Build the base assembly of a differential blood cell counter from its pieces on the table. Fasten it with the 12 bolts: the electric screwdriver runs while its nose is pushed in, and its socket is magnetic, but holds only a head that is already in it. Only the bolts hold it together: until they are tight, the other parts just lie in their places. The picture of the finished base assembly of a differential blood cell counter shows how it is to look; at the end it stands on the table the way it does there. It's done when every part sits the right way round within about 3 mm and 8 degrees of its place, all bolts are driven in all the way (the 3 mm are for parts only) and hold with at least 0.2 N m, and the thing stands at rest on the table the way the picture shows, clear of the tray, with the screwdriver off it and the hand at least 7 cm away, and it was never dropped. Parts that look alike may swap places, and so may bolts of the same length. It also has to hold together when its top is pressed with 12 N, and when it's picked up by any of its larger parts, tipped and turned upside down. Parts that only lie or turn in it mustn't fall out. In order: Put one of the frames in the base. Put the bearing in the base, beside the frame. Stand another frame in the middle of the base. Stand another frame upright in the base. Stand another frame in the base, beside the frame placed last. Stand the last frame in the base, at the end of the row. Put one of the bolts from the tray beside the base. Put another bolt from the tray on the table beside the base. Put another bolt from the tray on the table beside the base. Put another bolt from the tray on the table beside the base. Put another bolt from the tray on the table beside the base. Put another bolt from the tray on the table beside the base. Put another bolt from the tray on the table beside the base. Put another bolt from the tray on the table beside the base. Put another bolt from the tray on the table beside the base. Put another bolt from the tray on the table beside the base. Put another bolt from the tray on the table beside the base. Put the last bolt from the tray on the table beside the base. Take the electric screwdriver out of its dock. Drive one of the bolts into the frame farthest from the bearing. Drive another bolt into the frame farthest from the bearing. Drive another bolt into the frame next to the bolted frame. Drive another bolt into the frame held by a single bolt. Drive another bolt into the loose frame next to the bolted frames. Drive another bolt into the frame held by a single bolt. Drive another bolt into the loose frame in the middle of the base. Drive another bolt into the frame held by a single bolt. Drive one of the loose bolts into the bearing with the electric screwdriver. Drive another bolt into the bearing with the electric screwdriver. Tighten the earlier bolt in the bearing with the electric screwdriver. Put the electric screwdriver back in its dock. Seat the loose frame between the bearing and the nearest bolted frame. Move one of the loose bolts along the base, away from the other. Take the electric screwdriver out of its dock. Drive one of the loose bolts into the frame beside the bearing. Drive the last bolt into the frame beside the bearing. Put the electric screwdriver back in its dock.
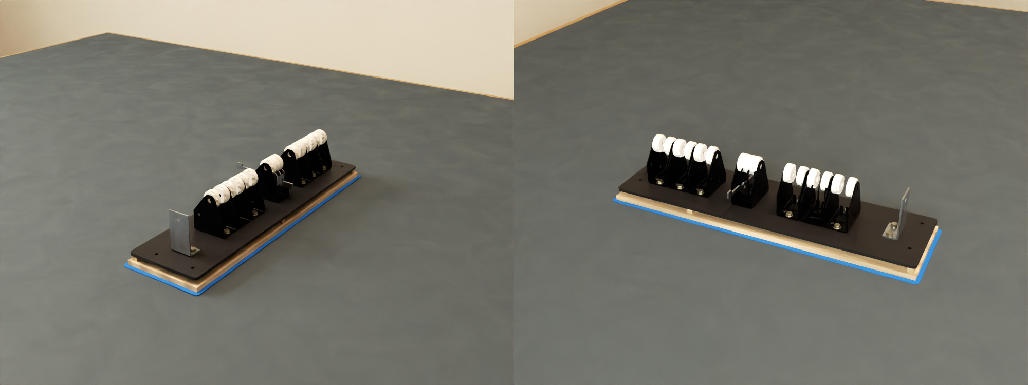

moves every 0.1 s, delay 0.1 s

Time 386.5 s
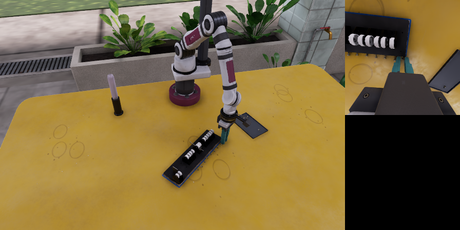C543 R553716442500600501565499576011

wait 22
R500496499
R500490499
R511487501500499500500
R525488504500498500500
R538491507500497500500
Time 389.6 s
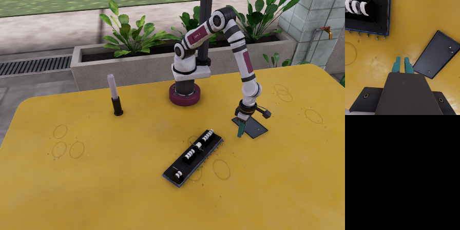C543 R575709446498600501562500579011

R548497524500497499500
R537503520500498498500
R523510513501498498500
R511510507
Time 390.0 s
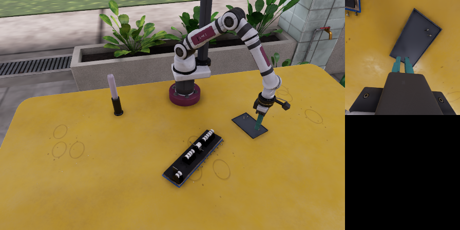C543 R594709456498600501558500582011

hold
hold
hold
R501500500
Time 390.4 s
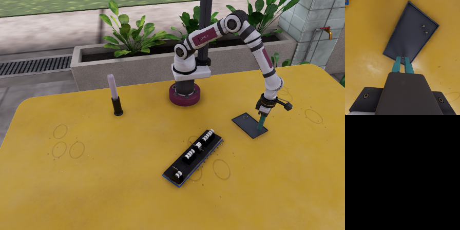C543 R597711457499600502557499582011

hold
R500500500
hold
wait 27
R500504501500499500500
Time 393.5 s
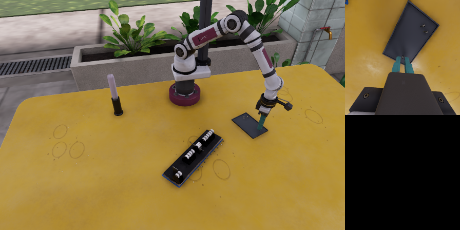C543 R597711457499600502557499582011

R500510501500498500500
R499511501
R499508500
R499505500
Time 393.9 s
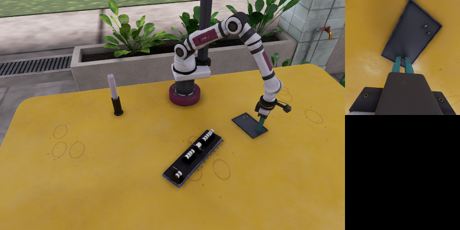C543 R597715458499600502555499583011

hold
R500501500
R500501500499500500497
hold
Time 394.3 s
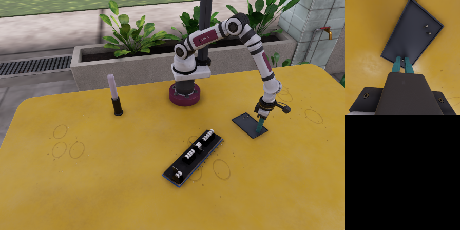C543 R597716458499600502555499583011

hold
R500501501501500500497
hold
hold
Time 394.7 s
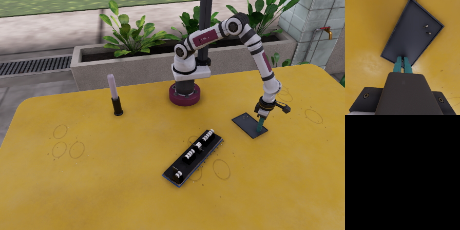C543 R597716458499600502555499583006

R500501500
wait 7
R500498500
R500493501
R497485497
R491479489
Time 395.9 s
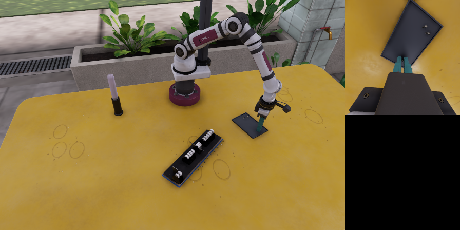C543 R596713458499600502555499583006

R484474480500501500500
R477470475
R472470471500501501500
R467474469500502501500
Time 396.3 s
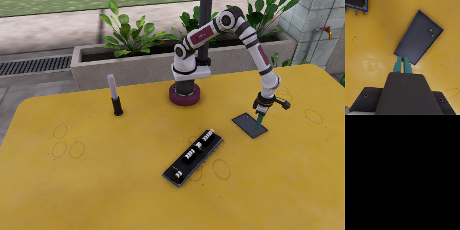C543 R590703450500600502556498583006

R463481468
R460488467499501501500
R458491468499502501500
R456493470500502501500
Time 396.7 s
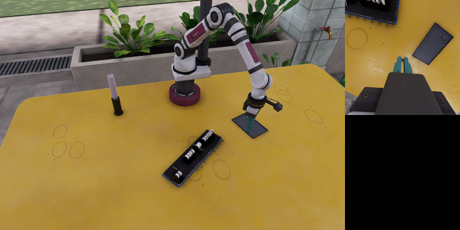C543 R572694435500600502558498582006

R454494473500502501500
R452495476
R451497479499502501500
R451498482
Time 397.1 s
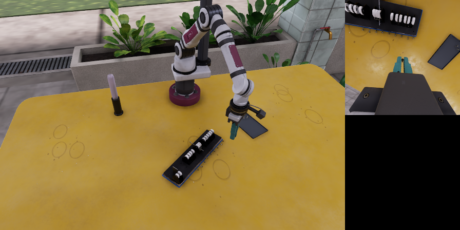C543 R555691425501600502560498580006

R450500484500501501500
R447502485500502502500
R446506488
R447509491499502501500
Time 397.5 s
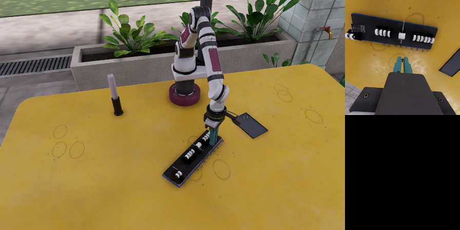C543 R533691417501600502562498578006

R449514494
R451521496500502501500
R454527499
R457531501
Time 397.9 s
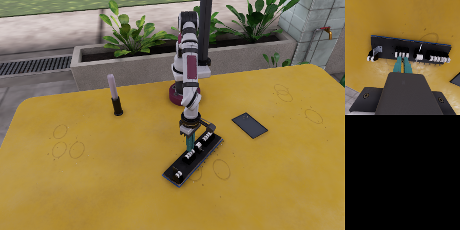C543 R511697414501600502564498577006

R467531502499501501500
R481529502
R492521502
R498510501
